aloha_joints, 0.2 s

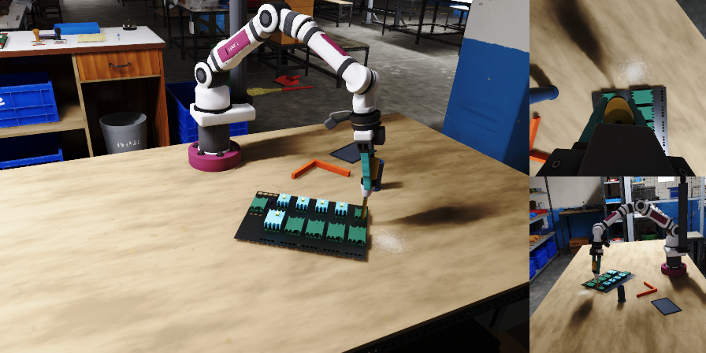R joints -24 47 71 -11 60 -37, 493 236 128, 15 14 -98, 68 -74 0, 37. Camera 1222 -380 621, -80 37 -47, 41 91 2
[-0.418, 0.822, 1.242, -0.197, 1.041, -0.651, 0.46]

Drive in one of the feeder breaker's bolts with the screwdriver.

[-0.419, 0.826, 1.247, -0.196, 1.029, -0.645, 0.01]
